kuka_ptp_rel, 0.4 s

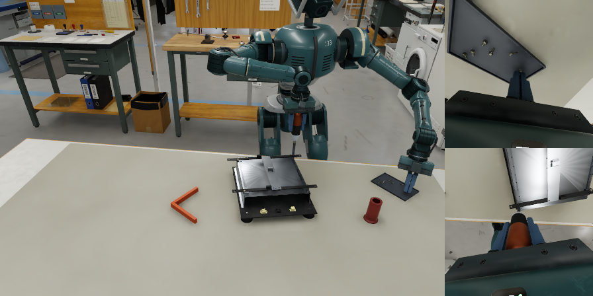R joints 101 40 -103 121 -85 81 79, 368 -126 220, -1 1 -100, 0 -100 -1, 34. L joints 50 46 -66 76 69 -56 -10, 560 278 21, 30 -22 -93, 58 82 -1, 2. Torso joints 412. Base. Camera 1438 -528 822, -84 9 -53, 11 99 -2

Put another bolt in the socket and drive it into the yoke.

R: PTP_REL {A1 -0.53, A2 -0.04, A3 -0.33, A4 -0.09, A5 -0.65, A6 -0.39, A7 0.00}
R: GRIP(0.0)
L: PTP_REL {A1 0.05, A2 0.04, A3 0.03, A4 0.12, A5 0.01, A6 -0.14, A7 0.08}
L: GRIP(9.8)
